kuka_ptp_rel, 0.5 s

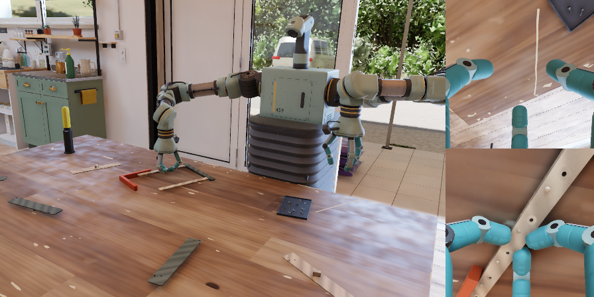R joints 62 71 -75 111 -133 99 119, 404 -401 2, 0 0 -100, 34 94 0, 14, tips 0 -17 132, 11 9 130, -11 9 130. L joints 112 64 -104 129 -113 108 -60, 368 292 173, 0 0 -100, 0 -100 0, 60, tips 0 38 147, 33 -19 147, -33 -19 147. Torso joints 281. Base. Camera 1485 529 536, -82 -50 -29, -53 85 3

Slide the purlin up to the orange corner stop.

R: PTP_REL {A1 -0.21, A2 0.27, A3 0.05, A4 -0.09, A5 0.13, A6 -0.30, A7 -0.20}
R: GRIP(0.1)
L: GRIP(60.4)
